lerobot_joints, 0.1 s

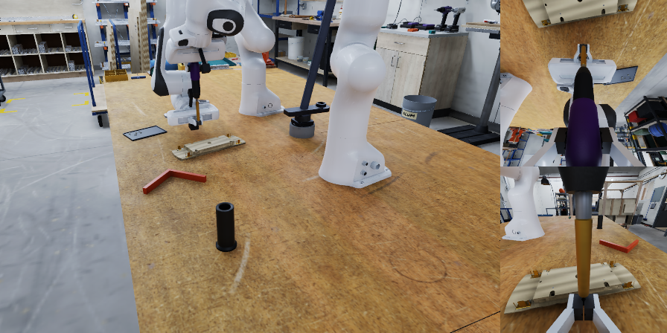R joints 4 32 8 144 98 79 4, 398 -88 75, -4 99 -11, 100 4 0, 1. L joints 22 -3 29 137 38 27 -65, 399 -77 279, 4 -47 -88, 100 8 0, 34. Camera 692 1173 509, -33 -84 -44, -93 37 0
{"right_j1.pos": 4.2, "right_j2.pos": 31.9, "right_j3.pos": 7.8, "right_j4.pos": 143.8, "right_j5.pos": 98.1, "right_j6.pos": 79.3, "right_j7.pos": 4.3, "right_grip.pos": 2, "left_j1.pos": 22.1, "left_j2.pos": -2.8, "left_j3.pos": 29.1, "left_j4.pos": 136.7, "left_j5.pos": 38.4, "left_j6.pos": 27.3, "left_j7.pos": -65.2, "left_grip.pos": 43}

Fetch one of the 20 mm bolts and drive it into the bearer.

{"right_j1.pos": 4.1, "right_j2.pos": 31.8, "right_j3.pos": 7.8, "right_j4.pos": 143.8, "right_j5.pos": 98.1, "right_j6.pos": 79.3, "right_j7.pos": 4.3, "right_grip.pos": 18, "left_j1.pos": 22.1, "left_j2.pos": -2.9, "left_j3.pos": 29.2, "left_j4.pos": 136.7, "left_j5.pos": 38.0, "left_j6.pos": 27.4, "left_j7.pos": -64.9, "left_grip.pos": 0}
